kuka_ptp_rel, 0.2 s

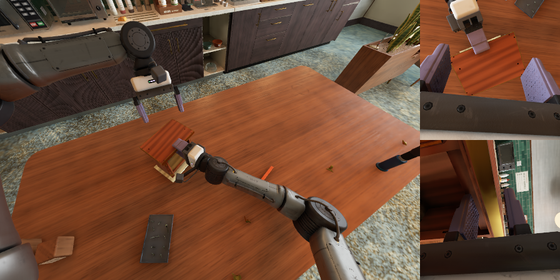R joints 59 9 -83 97 -7 -13 -24, 473 222 179, 30 95 -2, 0 2 100, 36. L joints 120 48 -114 92 141 -93 82, 481 244 348, -40 -35 -85, -67 75 0, 94. Torso joints 267. Base. Head 17 55. Camera 229 21 646, 55 17 -82, 29 -96 0

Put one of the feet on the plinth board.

R: PTP_REL {A1 -0.05, A2 1.04, A3 -0.04, A4 1.35, A5 0.06, A6 -0.33, A7 0.01}
L: PTP_REL {A1 -0.02, A2 -0.02, A3 0.01, A4 0.05, A5 0.02, A6 0.07, A7 0.03}
